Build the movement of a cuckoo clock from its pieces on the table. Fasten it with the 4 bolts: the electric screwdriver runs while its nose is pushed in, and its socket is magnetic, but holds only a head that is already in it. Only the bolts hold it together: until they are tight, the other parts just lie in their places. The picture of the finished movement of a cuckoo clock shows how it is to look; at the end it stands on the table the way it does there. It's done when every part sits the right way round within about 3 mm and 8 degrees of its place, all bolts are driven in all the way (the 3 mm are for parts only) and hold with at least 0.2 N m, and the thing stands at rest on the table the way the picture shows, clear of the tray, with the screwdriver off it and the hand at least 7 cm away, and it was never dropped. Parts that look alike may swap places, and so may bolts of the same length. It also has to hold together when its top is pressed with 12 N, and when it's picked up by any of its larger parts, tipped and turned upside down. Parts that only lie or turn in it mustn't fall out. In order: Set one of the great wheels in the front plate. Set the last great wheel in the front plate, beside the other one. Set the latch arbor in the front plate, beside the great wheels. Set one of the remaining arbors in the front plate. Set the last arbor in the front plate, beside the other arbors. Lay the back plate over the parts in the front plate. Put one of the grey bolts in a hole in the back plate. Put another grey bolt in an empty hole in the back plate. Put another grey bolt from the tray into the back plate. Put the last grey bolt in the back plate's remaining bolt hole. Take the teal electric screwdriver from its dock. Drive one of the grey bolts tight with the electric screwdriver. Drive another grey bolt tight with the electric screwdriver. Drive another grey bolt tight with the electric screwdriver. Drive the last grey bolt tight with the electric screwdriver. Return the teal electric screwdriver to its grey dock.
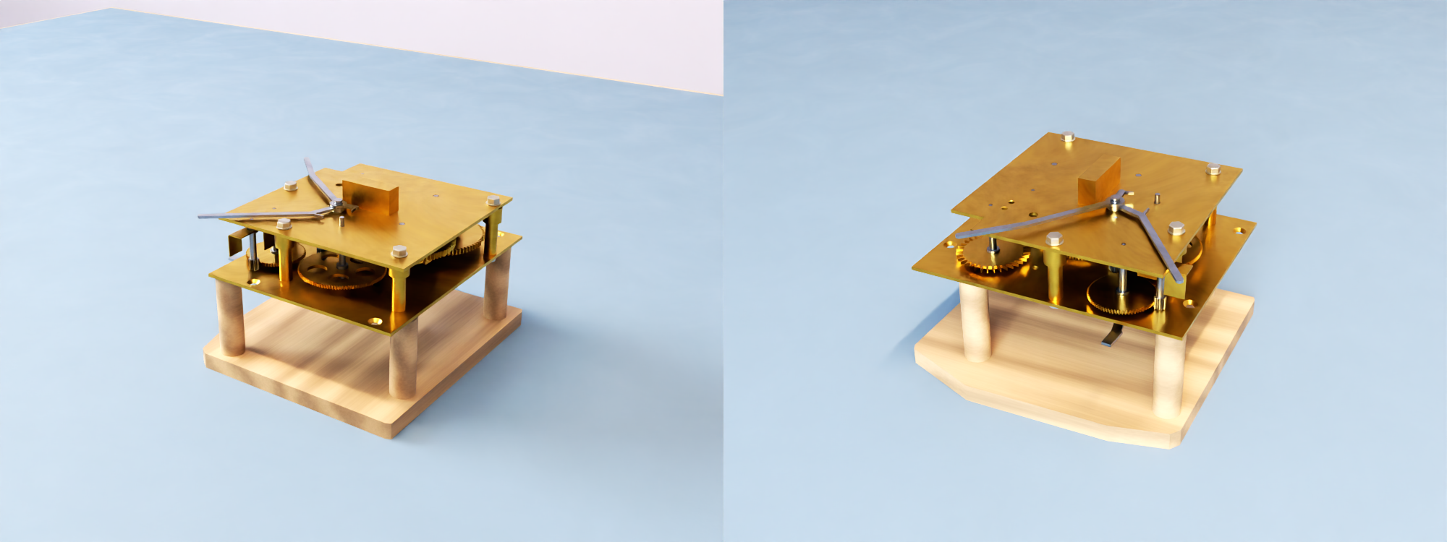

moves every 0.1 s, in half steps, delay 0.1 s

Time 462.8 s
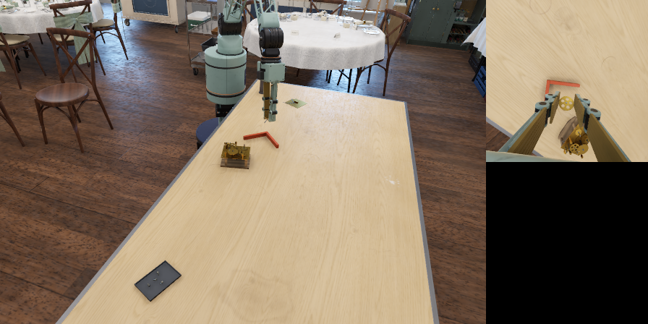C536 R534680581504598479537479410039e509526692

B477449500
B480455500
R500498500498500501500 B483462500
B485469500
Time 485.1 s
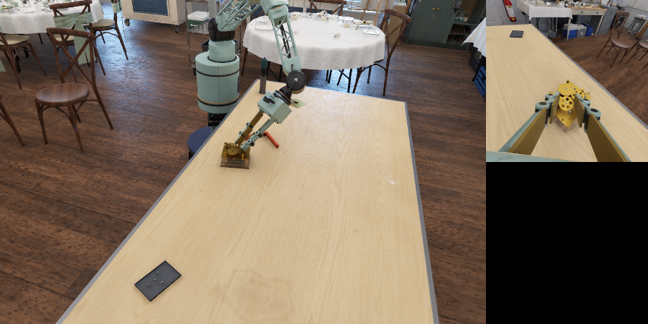C536 R504692547435568466451498587039e526552654

hold
hold
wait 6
R500502500503500500500
R500502500504500502500
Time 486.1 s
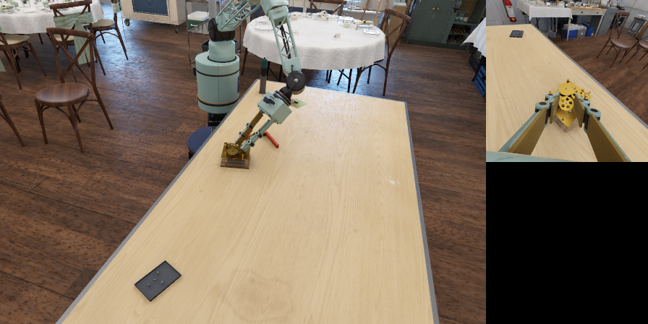C536 R504692547435568466451497587039e526552654

hold
R500502500501500502500
hold
hold
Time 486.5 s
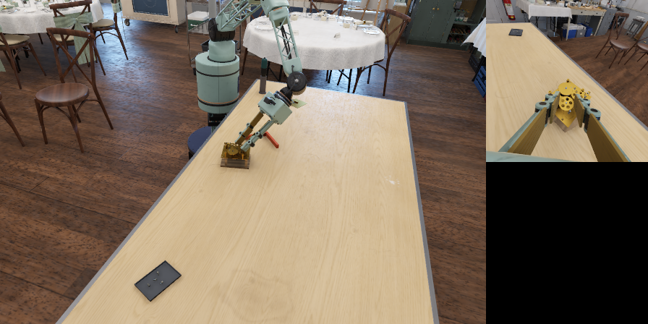C536 R504692547434568467451495587039e527553653

hold
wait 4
R500500500499500498500
R500496500496500498500
hold
